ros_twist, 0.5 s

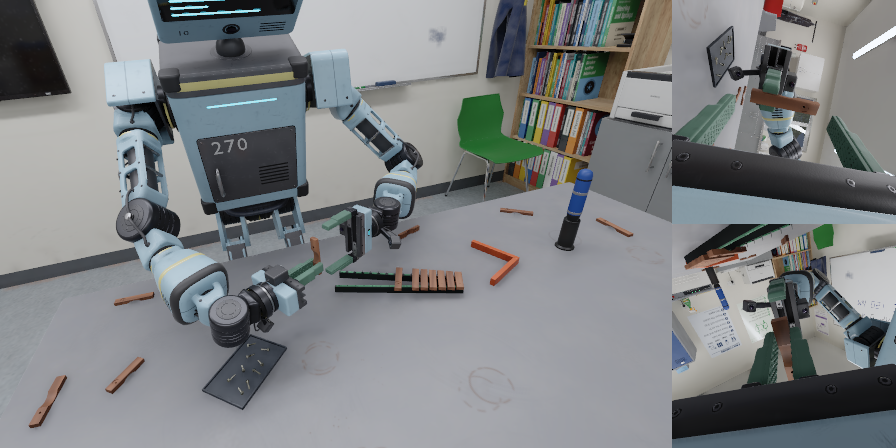R 484 63 136, -47 88 0, -88 -47 0, 15. L 459 110 155, 48 -88 1, 0 1 100, 105. Base. Camera 1097 -61 585, -84 25 -49, 32 95 -7

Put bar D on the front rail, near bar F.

right_twist: {linear: {x: 0.000, y: 0.000, z: 0.000}, angular: {x: 0.00, y: 0.00, z: 0.00}}
right_gripper: {position: 0.008}
left_twist: {linear: {x: 0.030, y: -0.054, z: 0.004}, angular: {x: 0.02, y: -0.01, z: -0.02}}
left_gripper: {position: 0.105}
cmd_vel: {linear: {x: 0.000, y: 0.000}, angular: {z: 0.000}}
